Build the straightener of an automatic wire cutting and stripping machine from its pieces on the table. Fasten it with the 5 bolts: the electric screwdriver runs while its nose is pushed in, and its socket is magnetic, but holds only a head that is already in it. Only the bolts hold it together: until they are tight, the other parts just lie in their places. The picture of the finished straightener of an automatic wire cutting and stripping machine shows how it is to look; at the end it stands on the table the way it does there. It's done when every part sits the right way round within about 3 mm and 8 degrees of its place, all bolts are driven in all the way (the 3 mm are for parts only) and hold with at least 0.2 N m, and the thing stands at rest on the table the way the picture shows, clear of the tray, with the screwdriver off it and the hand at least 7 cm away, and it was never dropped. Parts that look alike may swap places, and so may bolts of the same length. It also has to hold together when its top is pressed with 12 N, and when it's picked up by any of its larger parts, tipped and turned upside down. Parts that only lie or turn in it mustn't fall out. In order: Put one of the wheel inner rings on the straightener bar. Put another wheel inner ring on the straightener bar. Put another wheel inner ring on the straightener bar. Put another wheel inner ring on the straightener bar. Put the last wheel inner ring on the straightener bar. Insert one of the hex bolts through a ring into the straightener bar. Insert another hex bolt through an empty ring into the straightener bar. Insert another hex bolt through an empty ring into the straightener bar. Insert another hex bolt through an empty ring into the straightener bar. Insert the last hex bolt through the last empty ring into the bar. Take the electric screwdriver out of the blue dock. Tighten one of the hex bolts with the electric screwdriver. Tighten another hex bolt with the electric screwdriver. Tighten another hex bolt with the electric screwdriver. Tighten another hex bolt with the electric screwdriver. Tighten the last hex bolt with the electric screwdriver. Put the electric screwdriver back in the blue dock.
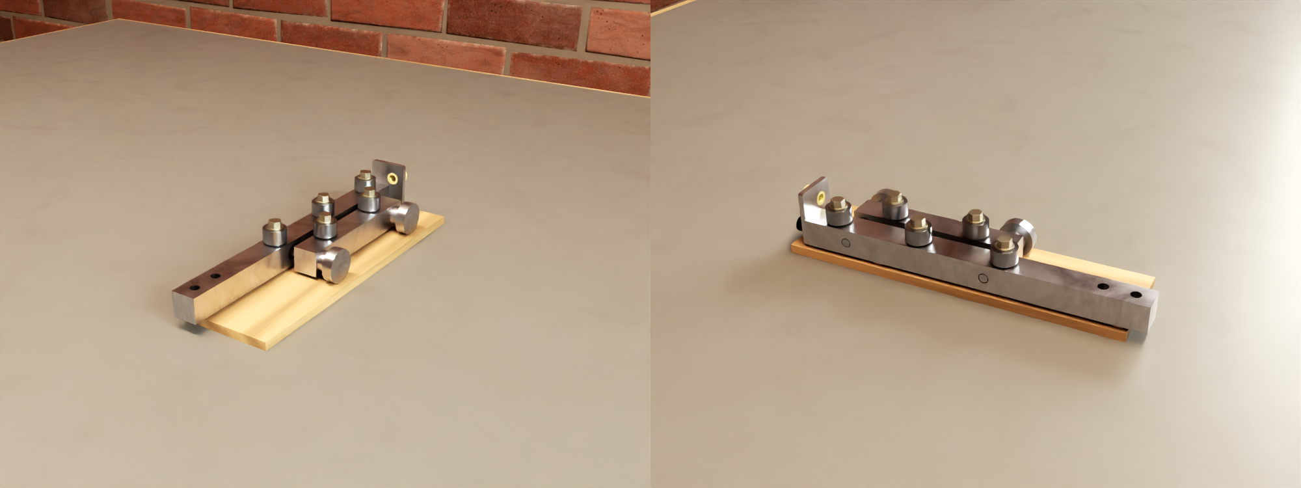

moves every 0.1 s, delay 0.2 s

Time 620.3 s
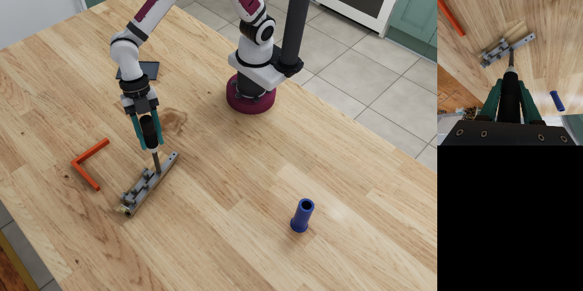C554 R456690389516592463592500539034

R499501500
R499501500
hold
hold
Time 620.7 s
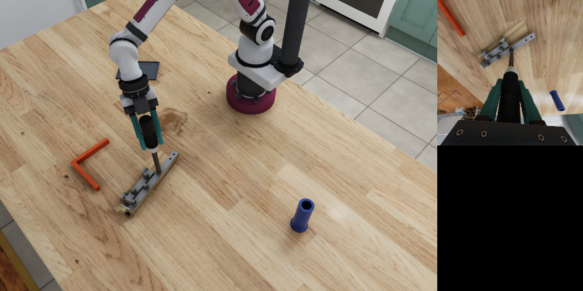C554 R455690389516591463592499539034

hold
hold
hold
hold
